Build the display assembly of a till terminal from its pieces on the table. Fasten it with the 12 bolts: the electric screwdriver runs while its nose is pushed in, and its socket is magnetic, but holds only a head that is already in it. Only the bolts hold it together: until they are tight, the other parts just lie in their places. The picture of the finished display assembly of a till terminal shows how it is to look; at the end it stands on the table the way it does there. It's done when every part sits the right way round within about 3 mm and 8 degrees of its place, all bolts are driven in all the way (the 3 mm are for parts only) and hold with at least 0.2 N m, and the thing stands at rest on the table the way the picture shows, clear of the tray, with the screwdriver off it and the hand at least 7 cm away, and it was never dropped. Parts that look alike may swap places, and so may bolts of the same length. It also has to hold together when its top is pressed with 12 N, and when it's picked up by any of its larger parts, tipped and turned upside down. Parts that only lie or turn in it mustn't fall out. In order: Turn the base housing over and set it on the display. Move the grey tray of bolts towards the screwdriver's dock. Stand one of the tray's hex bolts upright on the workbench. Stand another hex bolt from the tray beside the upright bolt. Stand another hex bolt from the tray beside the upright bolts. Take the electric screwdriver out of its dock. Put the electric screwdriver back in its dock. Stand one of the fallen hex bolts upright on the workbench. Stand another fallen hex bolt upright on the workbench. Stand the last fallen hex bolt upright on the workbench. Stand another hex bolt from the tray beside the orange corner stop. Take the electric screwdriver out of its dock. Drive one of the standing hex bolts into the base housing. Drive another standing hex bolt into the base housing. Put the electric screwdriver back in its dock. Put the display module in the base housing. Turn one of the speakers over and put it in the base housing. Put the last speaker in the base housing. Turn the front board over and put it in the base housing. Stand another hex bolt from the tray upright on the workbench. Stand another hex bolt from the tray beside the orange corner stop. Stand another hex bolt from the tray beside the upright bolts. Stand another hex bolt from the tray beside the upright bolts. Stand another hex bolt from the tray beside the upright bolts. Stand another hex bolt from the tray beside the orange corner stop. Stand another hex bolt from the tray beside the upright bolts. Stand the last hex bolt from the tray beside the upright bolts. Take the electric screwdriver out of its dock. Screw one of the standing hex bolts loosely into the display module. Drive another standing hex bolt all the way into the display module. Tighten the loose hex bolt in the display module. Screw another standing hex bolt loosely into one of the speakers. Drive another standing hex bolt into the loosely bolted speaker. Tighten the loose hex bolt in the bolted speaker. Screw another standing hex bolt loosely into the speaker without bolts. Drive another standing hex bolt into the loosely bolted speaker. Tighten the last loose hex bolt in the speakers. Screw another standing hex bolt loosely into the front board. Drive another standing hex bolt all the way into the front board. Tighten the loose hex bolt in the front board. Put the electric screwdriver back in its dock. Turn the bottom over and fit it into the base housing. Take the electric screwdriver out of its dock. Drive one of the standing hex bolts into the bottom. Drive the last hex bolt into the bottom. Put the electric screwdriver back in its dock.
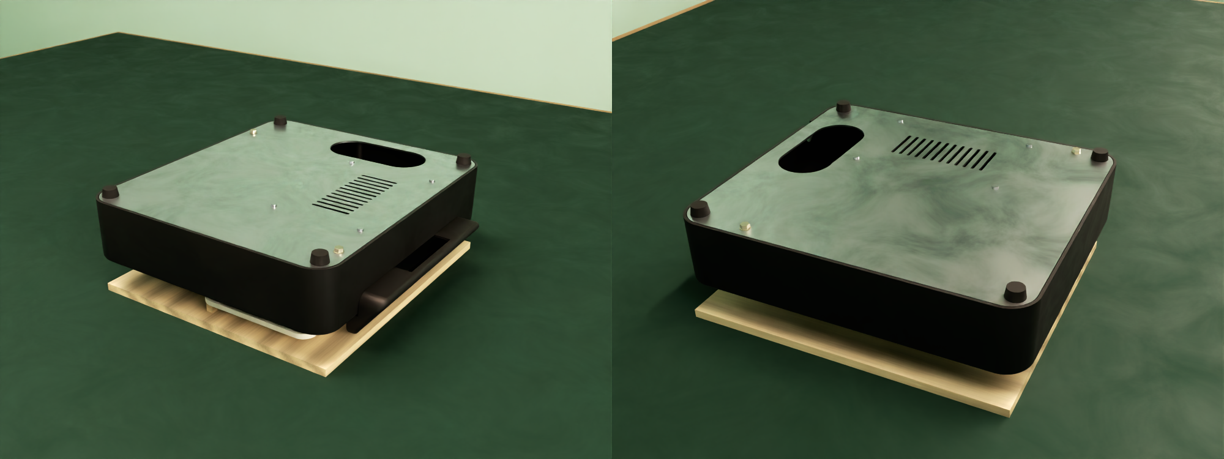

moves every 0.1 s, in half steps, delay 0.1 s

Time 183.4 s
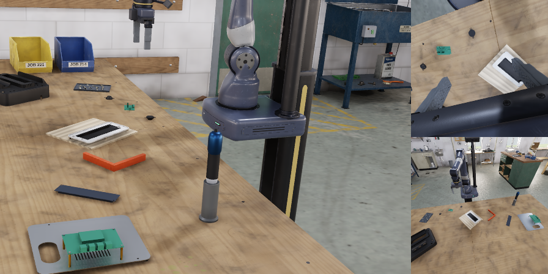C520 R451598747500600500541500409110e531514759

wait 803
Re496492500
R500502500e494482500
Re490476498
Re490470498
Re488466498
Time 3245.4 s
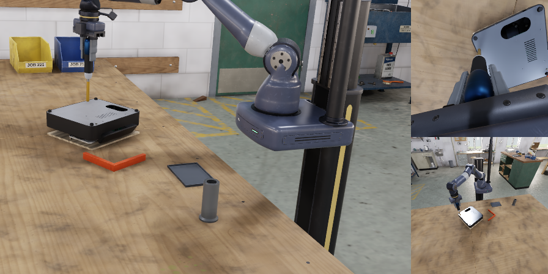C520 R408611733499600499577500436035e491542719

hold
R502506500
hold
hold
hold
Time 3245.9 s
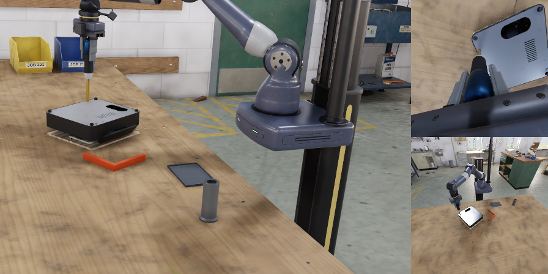C520 R408611733499600499577500436035e491542719

hold
hold
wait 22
R504502500502500500500
R506498496504500500500
R508496488510500502500
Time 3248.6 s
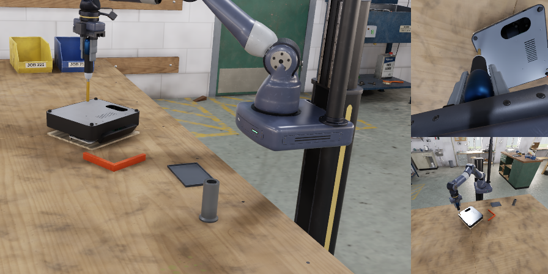C520 R408610733498600499577501436035e492541719

R510498482516500504500
R515500476520500506500
R515502472524500509500
R515504470526500509500
R515506470524500509500
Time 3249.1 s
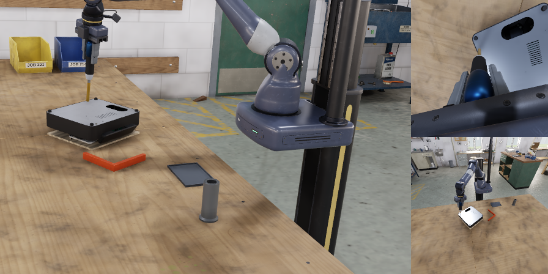C520 R411611726491598517576518438035e497533711

R513506472524500509500
R513506474522500509500
R510506480516500506500
R508504484512500504500
R504498492508500502500
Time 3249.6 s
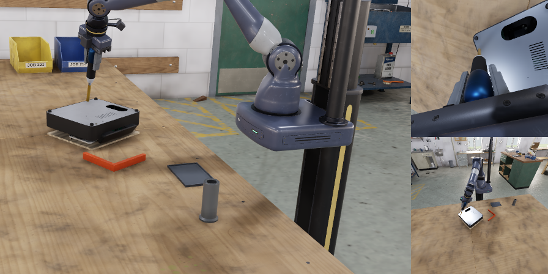C520 R414613719484592536574536443035e501528702

R502492498
R502484500
R502476502
R496470512490502498500
R489466524478502491500
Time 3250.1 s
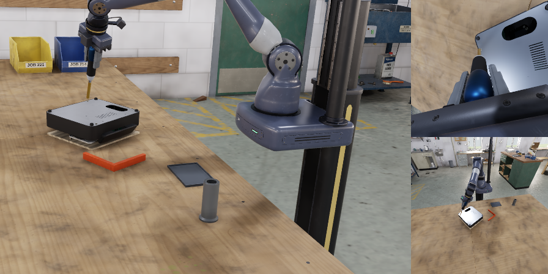C520 R414610719484591538574536443035e502527701

R485466534474500489500
R485468536474500489500
R489470534474500489500
R491470534474500491500
R491470536474500491500
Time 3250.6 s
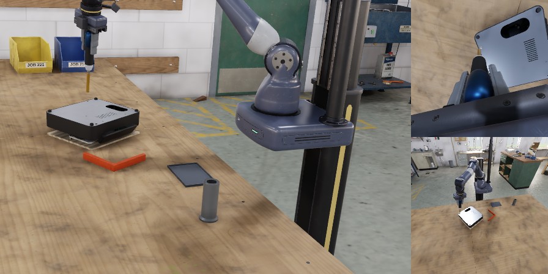C520 R410602727493598516576516437035e497532711

R489476534476500491500
R493486522484500494500
hold
hold
hold
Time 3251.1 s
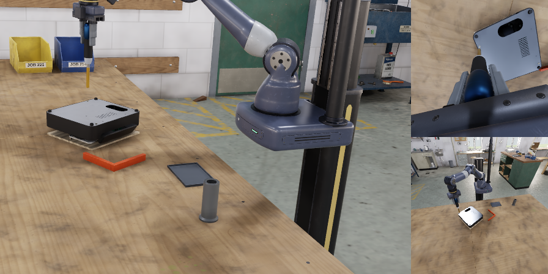C520 R408598733499600499577500436035e491542719

hold
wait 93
R504496498
R508494492500498500500
R514490480500496500500
R529488465500494500500
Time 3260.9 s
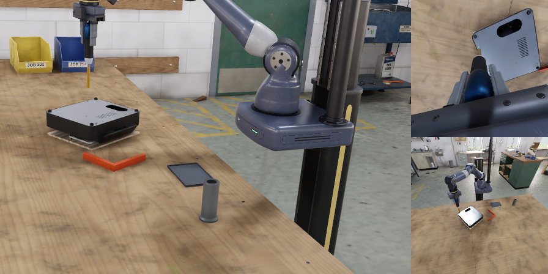C520 R409598732500600499577500437035e492541718

R541488449500490500500
R552492431500486500500
R558498417500484500500
R560496415500484500500
R560494417500486500500
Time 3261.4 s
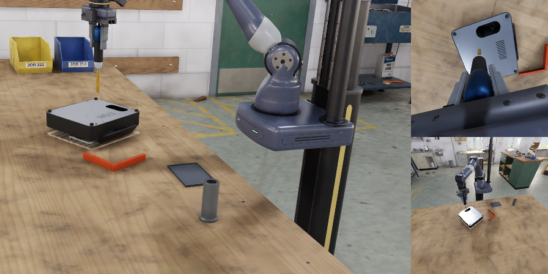C520 R421597714499600500584500446035e503526710

R558494415500484500500
R554494415500484500500
R556494417498484500500
R558494419498484498500
R560494417500484498500
